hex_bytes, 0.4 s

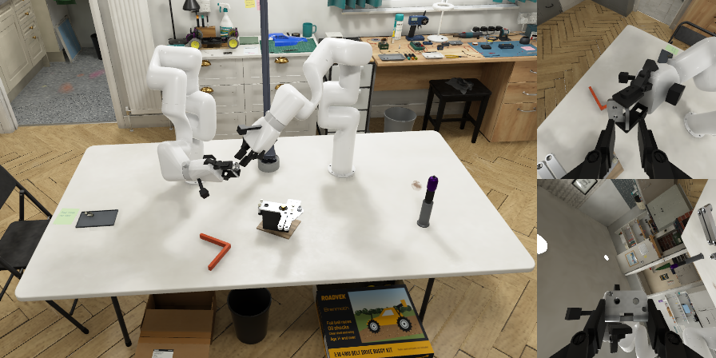R -147 887 1319, 90 -26 -35, 39 83 39, 49. L -98 844 1331, -67 72 -20, -47 -19 86, 30. Camera 1938, -1 58 82, 100 2 0

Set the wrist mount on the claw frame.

8007FF7FF8008008009487F58048F680280080AAAA
